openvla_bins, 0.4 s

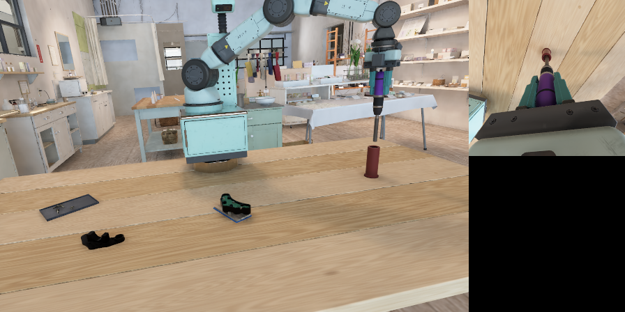R 475 -214 922, 6 95 29, 72 16 -67, 30. Camera 392, -6 -95 -29

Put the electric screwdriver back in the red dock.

129 135 131 128 128 128 55
